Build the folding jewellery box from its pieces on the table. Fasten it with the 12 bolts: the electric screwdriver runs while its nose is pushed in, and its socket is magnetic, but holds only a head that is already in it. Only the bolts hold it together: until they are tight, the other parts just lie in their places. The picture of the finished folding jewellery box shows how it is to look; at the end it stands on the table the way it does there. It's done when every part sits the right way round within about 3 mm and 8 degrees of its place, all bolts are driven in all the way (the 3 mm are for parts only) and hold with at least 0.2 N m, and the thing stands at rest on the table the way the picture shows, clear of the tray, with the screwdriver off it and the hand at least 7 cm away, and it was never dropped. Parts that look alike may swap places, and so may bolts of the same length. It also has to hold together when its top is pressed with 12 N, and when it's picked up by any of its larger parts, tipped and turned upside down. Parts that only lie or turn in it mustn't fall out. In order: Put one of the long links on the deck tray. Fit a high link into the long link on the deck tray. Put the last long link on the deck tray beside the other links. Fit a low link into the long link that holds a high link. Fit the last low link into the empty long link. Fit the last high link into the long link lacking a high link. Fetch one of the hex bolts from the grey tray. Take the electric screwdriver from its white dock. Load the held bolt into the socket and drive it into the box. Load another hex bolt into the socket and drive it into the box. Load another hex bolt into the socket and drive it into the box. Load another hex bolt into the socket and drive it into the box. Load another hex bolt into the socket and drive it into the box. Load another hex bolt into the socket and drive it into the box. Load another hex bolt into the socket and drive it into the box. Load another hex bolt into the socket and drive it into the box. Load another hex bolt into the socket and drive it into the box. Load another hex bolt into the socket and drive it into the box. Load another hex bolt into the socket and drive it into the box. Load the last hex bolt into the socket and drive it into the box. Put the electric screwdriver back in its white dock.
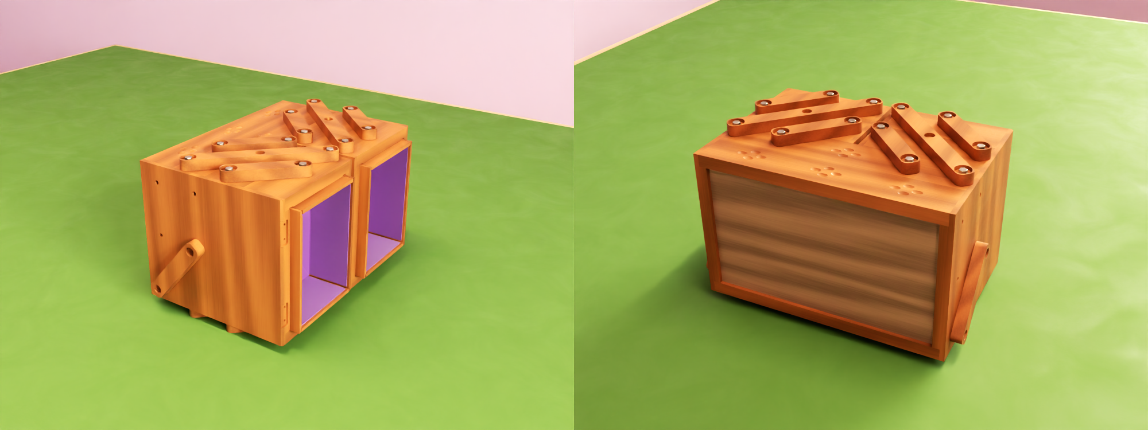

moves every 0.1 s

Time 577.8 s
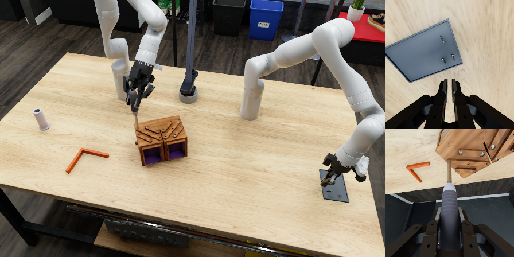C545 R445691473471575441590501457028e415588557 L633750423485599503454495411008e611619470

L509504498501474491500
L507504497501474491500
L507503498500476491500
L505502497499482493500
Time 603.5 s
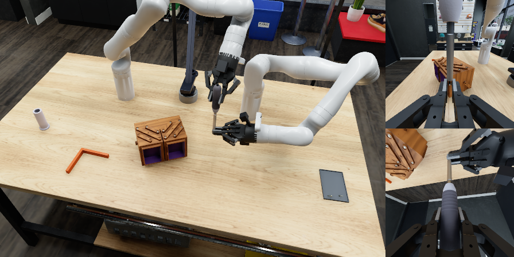C545 R522674458472575440590499457028e468617525 L525715459403514521522499598008e652655477

R499498500 L502499499
R496494500 L508498498
R486492501 L518498495500500498500
R471495501e472483498 L531500490500500496500
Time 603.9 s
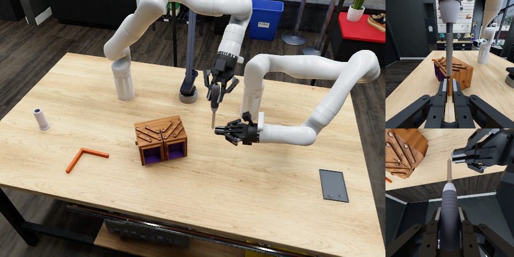C545 R520673458472575440590499457028e466615525 L528714459403515521521499598008e653652479

R460500501 L541504487499500493500
R454505501 L546510485499499488500
R451507501 L547514483498500485500
R449508500 L548514482498500483500
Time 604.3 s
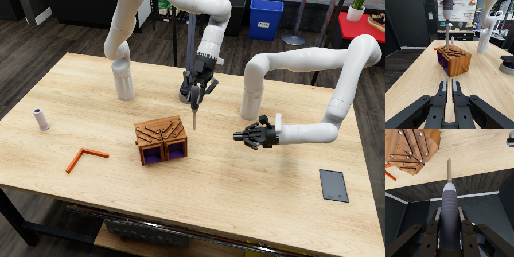C545 R501675458472575440590499457028e448604526 L547718453407530520520498598008e651641487

R449507501 L549514482498500483500e484471507
R449507502 L548514482498500483500
R452508502 L548515483498500483500
R456511502 L550515483498499483500
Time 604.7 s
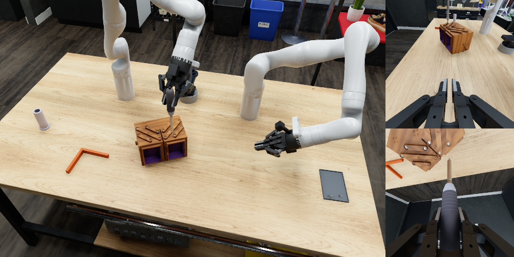C545 R479679458472575440590499457028e431596533 L568723446417552518518495598008e646631490

R466512502 L551514482498499483500
R480512502 L550514482498499483500
R493509502 L549513482498499483500
R498504501 L551514481498499483500
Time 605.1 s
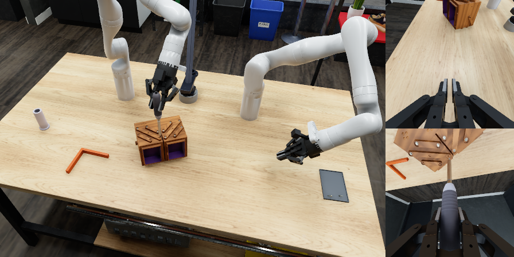C545 R469684459472575440590499457028e425594537 L590729438431571515515494599008e642627490

L551513480498499483500
L550512481497499483500
L550511482497498482500
L550513482497498482500
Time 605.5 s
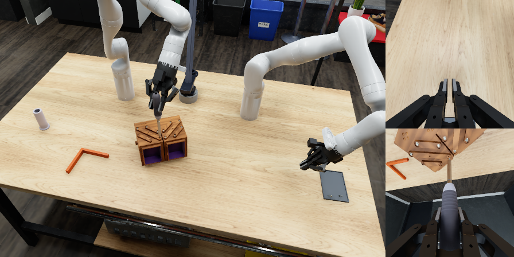C545 R469685459472575440590499457028e426594537 L611735431450586511511494599008e638625488

L550514481497498483500
L551514481497498483500
L550514481497499483500
L550513482496499483500
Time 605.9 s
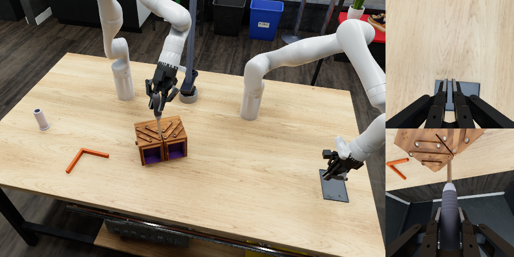C545 R469685459472575440590499457028e426594537 L633741423472596507507495600008e636626484

L547514482496498483500
L542518483496498483500
L531521487497498485500
L517519494497499489500
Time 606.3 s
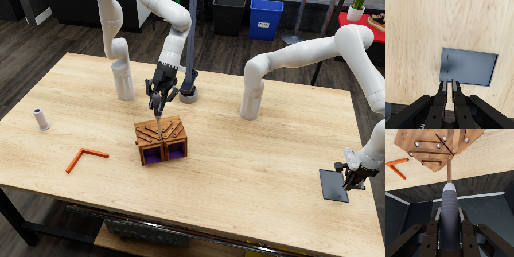C545 R469685459472575440590499457028e426594537 L651748417494600502504498600008e633627479

L506513497498500493500
hold
L500501499
hold
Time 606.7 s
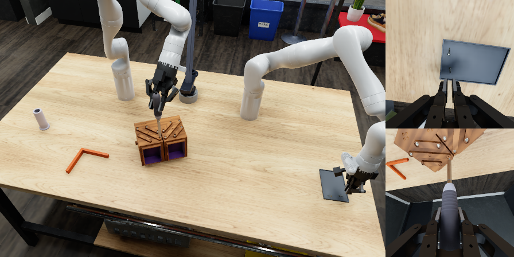C545 R469685459472575440590499457028e426594537 L652751416500600500503500600008e632627478

hold
hold
hold
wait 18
R500500500 L499503501500499500500
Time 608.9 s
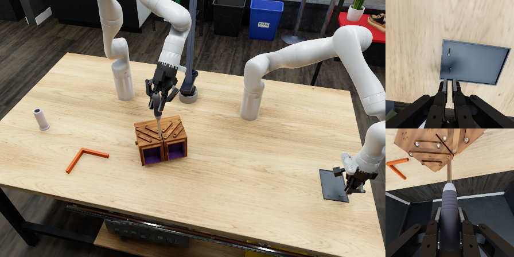C545 R469685459472575440590499457028e426594537 L652752416500600500503500600008e632627477

R499503501 L497509501500498500500
R498505501 L496515501500498500500
R499505501 L497517501
R500503500 L500514500
